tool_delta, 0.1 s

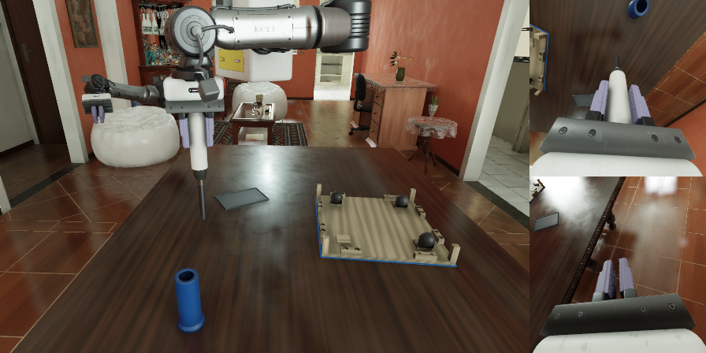R -598 259 1152, 31 51 -80, -93 0 -37, 9. L -119 162 559, 0 100 -3, -97 0 -23, 30. Base. Camera 466, 0 39 92, 100 -1 0

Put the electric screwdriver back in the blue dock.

R500500500500500500501 L545513504500500488471
